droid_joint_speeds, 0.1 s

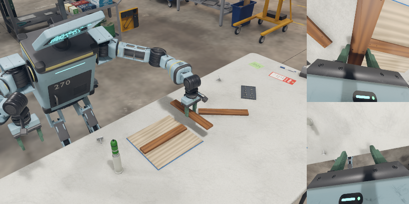R joints 115 61 -71 106 -85 108 -134, 472 -341 283, 0 0 -100, 0 -100 0, 70. L joints 100 48 -74 57 79 -88 8, 604 468 95, -1 0 -100, 0 -100 0, 46. Torso joints 413. Base. Camera 1487 -430 1122, -65 47 -60, 61 79 -4

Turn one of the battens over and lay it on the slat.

[0.00, 0.00, 0.00, 0.00, 0.00, 0.00, 0.00, 0.36, -0.08, -0.03, 0.00, -0.05, -0.04, 0.11, 0.00, 0.67, 0.000, 0.000, 0.000, 0.00]
